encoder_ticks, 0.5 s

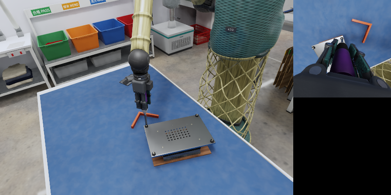R joints 127 8 15 92 -28 -40 -79, 817 -165 253, 1 -2 -100, -97 -25 0, 35. Torso joints 760. Base. Camera 1325 318 831, -59 -53 -61, -61 78 -9
3495,2136,2220,3092,1725,1594,1152,35,760,0,0,2048

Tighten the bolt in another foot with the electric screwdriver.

3461,2158,2309,3019,1651,1507,913,25,760,0,0,2048
